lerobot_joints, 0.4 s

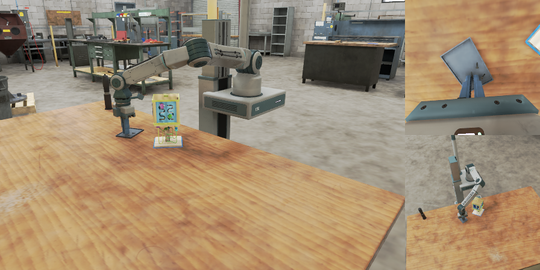R joints 83 77 -63 77 70 68 120, -201 -559 781, 0 0 -100, 100 -5 0, 6. Torso joints 507. Base. Camera 907 -1250 1231, -64 69 -35, 74 68 0
{"j1.pos": 82.8, "j2.pos": 77.1, "j3.pos": -63.1, "j4.pos": 76.9, "j5.pos": 70.0, "j6.pos": 67.9, "j7.pos": 120.5, "grip.pos": 6, "t1.pos": 506.9, "forward.pos": 0.0, "left.pos": 0.0, "turn_left.pos": 0.0}

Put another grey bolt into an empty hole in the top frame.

{"j1.pos": 82.7, "j2.pos": 66.0, "j3.pos": -61.1, "j4.pos": 86.6, "j5.pos": 73.9, "j6.pos": 70.9, "j7.pos": 101.4, "grip.pos": 5, "t1.pos": 507.2, "forward.pos": 0.0, "left.pos": 0.0, "turn_left.pos": 0.0}
